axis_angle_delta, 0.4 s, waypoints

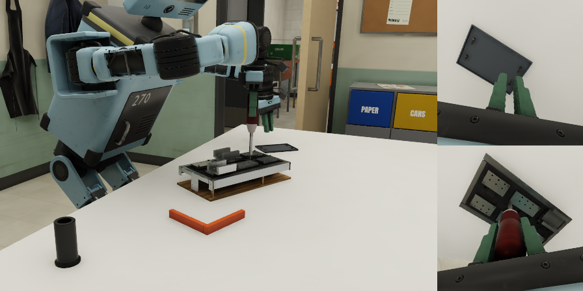R 487 -32 219, 0 0 -100, 33 -94 0, 33. L 438 335 90, 14 9 -99, -50 -86 -15, 12. Base. Camera 851 -1163 422, -37 89 -25, 92 39 2

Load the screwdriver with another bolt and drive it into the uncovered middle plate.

right position: 0.0 0.0 0.1; gripper: 0.0
left position: -1.3 0.2 -4.9; rotation: 0.49 -0.11 -0.86 19.5
base: 0.0 0.0 0.0
